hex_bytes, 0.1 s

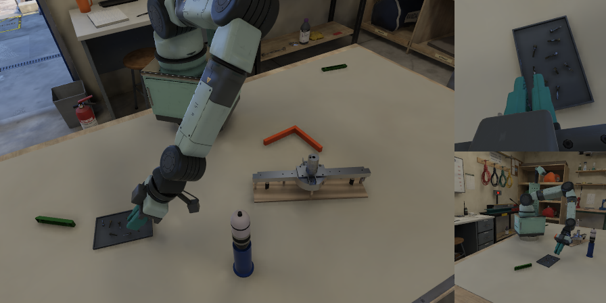R -268 612 426, -65 75 -10, -15 -1 99, 10. Camera 670, -5 68 73, 100 7 0

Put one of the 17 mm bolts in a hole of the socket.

80B8128717D983881DE48
